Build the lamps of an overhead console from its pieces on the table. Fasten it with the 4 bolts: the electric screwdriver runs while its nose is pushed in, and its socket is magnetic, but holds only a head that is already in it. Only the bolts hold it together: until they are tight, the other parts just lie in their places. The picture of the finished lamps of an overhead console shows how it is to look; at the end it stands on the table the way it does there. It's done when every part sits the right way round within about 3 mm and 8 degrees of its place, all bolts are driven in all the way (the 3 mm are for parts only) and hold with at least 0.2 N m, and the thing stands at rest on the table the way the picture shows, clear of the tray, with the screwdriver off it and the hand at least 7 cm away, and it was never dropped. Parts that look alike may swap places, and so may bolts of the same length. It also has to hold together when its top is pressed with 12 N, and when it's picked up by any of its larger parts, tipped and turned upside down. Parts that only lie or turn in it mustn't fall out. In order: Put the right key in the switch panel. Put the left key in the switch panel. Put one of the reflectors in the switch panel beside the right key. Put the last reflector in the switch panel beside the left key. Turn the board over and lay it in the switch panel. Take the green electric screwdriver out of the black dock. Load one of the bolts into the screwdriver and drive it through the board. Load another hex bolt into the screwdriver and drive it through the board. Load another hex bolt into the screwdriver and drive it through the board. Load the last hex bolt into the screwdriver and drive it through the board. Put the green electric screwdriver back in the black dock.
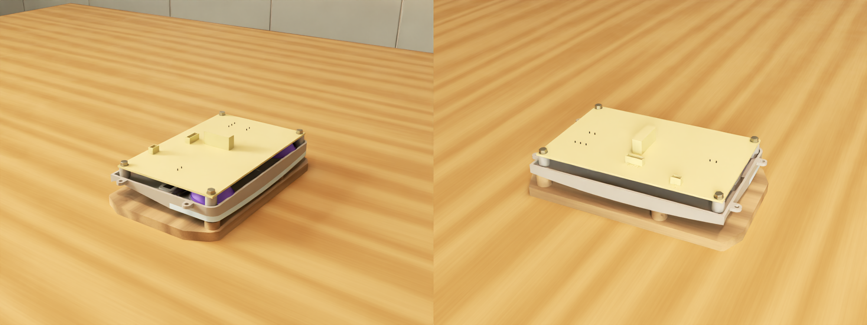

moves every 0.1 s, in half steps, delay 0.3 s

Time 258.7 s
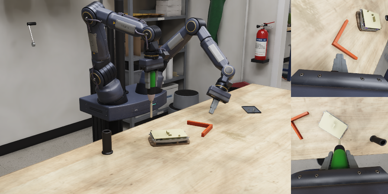C516 R506595631500600500432500426035e440517668 L582641676460581457410457502000e564538741

L585504568526466493500
L586504566524464493500
L585504568523464492495
L582504569523464490504
L583504572525464491500
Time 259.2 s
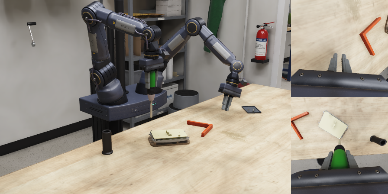C516 R506595631500600500432500426035e440517668 L604642694474591469413464467014e565539741

L584504570523462490500
L581504567523464490500
L582504569523464490503
L574504564521468491500
L564502556518472492500
